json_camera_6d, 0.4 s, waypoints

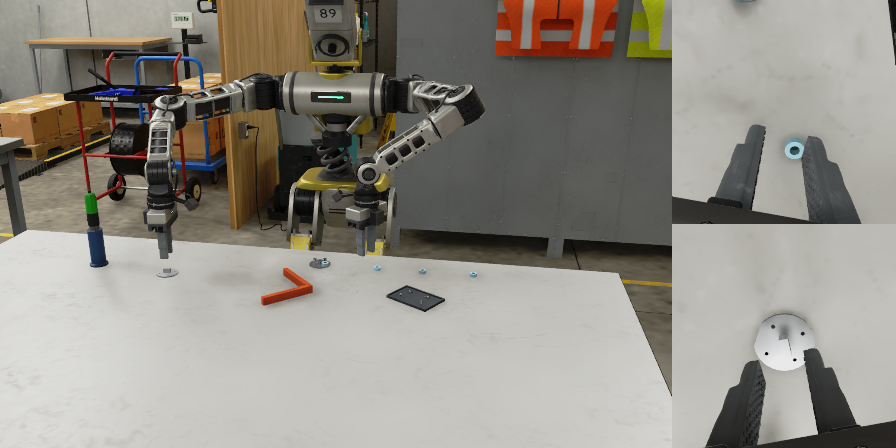R -436 70 1734, 0 94 33, -3 33 -94, 30. L 78 65 1750, 0 95 32, 68 -24 70, 29. Base. Camera 697, -1 -94 -33
{"right": {"position": [-0.436, 0.070, 1.734], "rotation": [1.000, 0.005, -0.028, -0.028, 0.332, -0.943], "gripper": 0.030}, "left": {"position": [0.078, 0.065, 1.750], "rotation": [-0.736, -0.216, 0.641, 0.677, -0.240, 0.696], "gripper": 0.029}, "base": [0.000, 0.000, 0.000]}

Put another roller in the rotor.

{"right": {"position": [-0.435, 0.070, 1.734], "rotation": [1.000, 0.005, -0.027, -0.027, 0.333, -0.943], "gripper": 0.030}, "left": {"position": [0.235, 0.075, 1.723], "rotation": [-0.737, -0.214, 0.641, 0.676, -0.242, 0.696], "gripper": 0.031}, "base": [0.000, 0.000, 0.000]}
